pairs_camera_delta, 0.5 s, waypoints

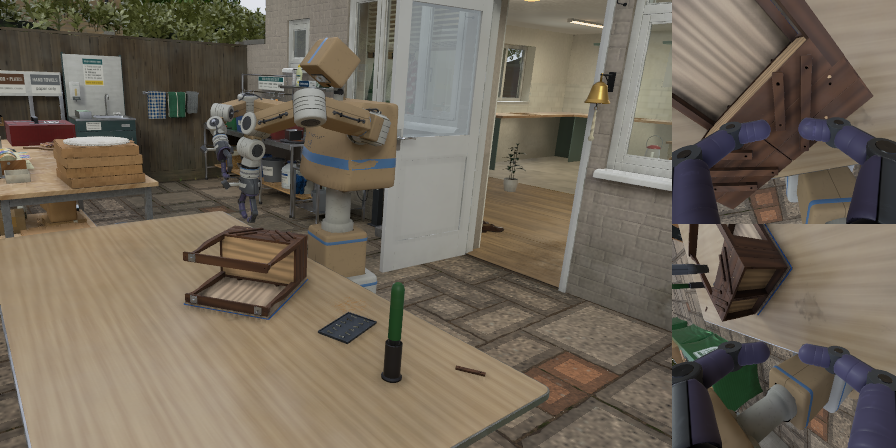R -409 -186 1942, 29 86 -41, -34 50 80, 23, tips 0 -20 130, 0 20 131. L -285 -10 1630, -11 94 34, -51 -34 79, 22, tips 0 20 130, 0 -19 131. Base. Camera 654, 4 -96 -28

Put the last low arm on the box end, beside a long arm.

R: position x=+0 y=+0 z=-1 rotation rx=-0.1 ry=+0.1 rz=-0.1 grip=+1 thumb thumb_x=+0 thumb_y=+1 thumb_z=+0 index index_x=+0 index_y=+0 index_z=+0 | L: position x=+25 y=-71 z=+8 rotation rx=+31.2 ry=-2.0 rz=+13.5 grip=+1 thumb thumb_x=+0 thumb_y=+0 thumb_z=+0 index index_x=+0 index_y=+0 index_z=+0 | base forward=+0 left=+0 turn_left=+0.0
